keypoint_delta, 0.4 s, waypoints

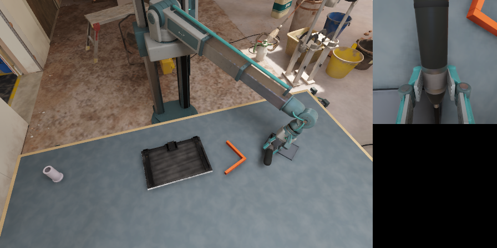R 384 866 508, -42 90 -9, -81 -33 48, 34. Base. Camera 909, -2 79 61, 100 3 0

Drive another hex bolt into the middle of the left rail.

R475494514521498492572528459 B500500500
